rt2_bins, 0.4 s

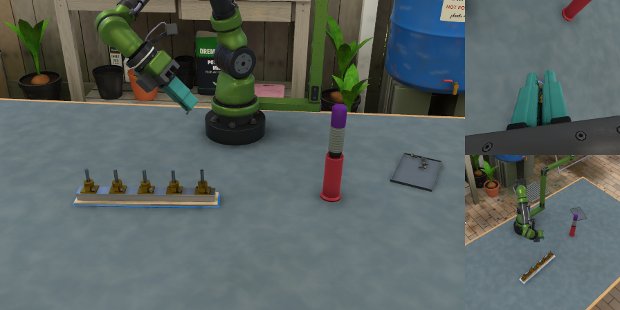R 287 -69 214, -6 67 -74, 66 59 48, 8. Camera 1293 145 668, -86 -10 -50, -11 99 -1

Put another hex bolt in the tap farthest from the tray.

0 136 58 109 166 160 51 255
